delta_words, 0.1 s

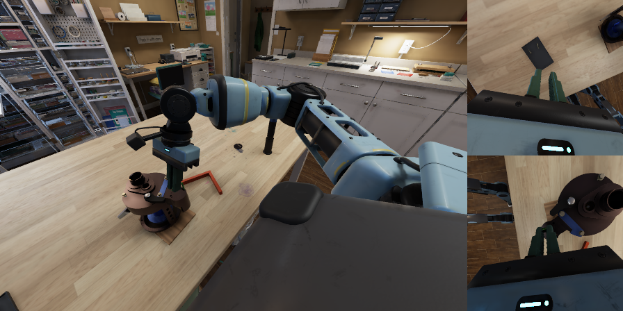R -156 324 263, -18 94 -29, -84 0 54, 7. L -493 250 -55, -10 93 36, 97 0 26, 17. Base. Head -50 40. Camera 524, 0 65 76, 100 0 0

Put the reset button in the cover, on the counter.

R left 1 down 1 tipleft 1 close 7 L right 0 E501500
